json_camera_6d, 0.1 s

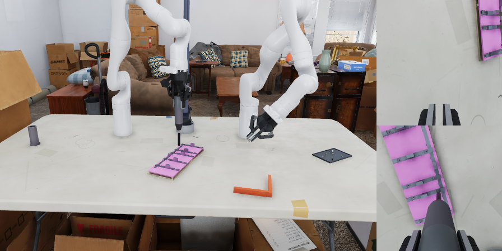R -40 -99 1328, 0 94 34, -75 -23 63, 38. L 278 45 1327, -58 66 47, -65 -73 23, 8. Camera 585, 0 -94 -33
{"right": {"position": [-0.040, -0.099, 1.328], "rotation": [-0.666, 0.251, -0.702, -0.746, -0.230, 0.625], "gripper": 0.038}, "left": {"position": [0.278, 0.045, 1.327], "rotation": [-0.493, 0.173, -0.852, -0.646, -0.729, 0.226], "gripper": 0.008}}

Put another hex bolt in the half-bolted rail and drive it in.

{"right": {"position": [-0.040, -0.100, 1.327], "rotation": [-0.666, 0.251, -0.702, -0.746, -0.230, 0.625], "gripper": 0.028}, "left": {"position": [0.306, 0.044, 1.329], "rotation": [-0.380, 0.281, -0.881, -0.738, -0.666, 0.106], "gripper": 0.009}}
